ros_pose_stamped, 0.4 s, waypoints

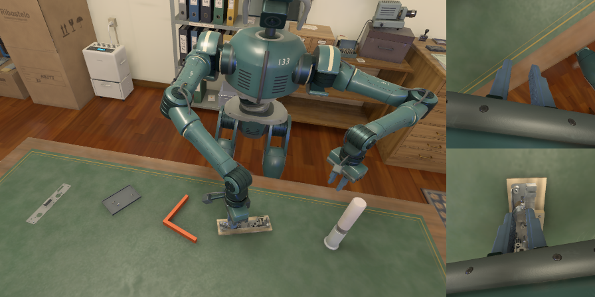R 535 -26 49, 0 0 -100, -88 -48 0, 16. L 370 300 132, -1 0 -100, -77 -64 0, 25. Base. Camera 999 -20 796, -73 -9 -68, -17 98 6
right_pose: {position: {x: 0.5345, y: -0.0258, z: 0.0485}, orientation: {x: -0.861, y: 0.509, z: 0.002, w: 0.001}}
right_gripper: {position: 0.0163}
left_pose: {position: {x: 0.3696, y: 0.3001, z: 0.1315}, orientation: {x: 0.907, y: -0.422, z: -0.002, w: 0.001}}
left_gripper: {position: 0.0255}
base: {forward: 0.0000, left: 0.0000, turn_left: 0.000}

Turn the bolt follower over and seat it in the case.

right_pose: {position: {x: 0.5343, y: -0.0269, z: 0.0465}, orientation: {x: -0.854, y: 0.520, z: 0.006, w: 0.001}}
right_gripper: {position: 0.0000}
left_pose: {position: {x: 0.3696, y: 0.3001, z: 0.1314}, orientation: {x: 0.907, y: -0.422, z: -0.002, w: 0.001}}
base: {forward: 0.0001, left: 0.0000, turn_left: 0.000}
